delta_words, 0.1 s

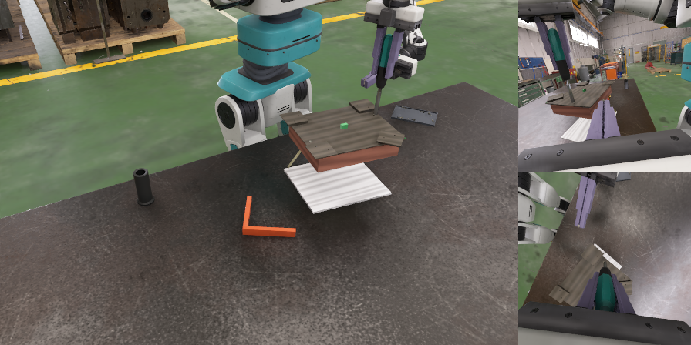R 316 485 1100, -5 100 -6, 79 0 -62, 27. L 319 588 1252, -74 14 -66, -67 0 74, 2. Base. Camera 802, 0 59 81, 100 0 0

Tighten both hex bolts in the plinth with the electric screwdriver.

R up 1 close 27 L right 0 close 2 B500500500
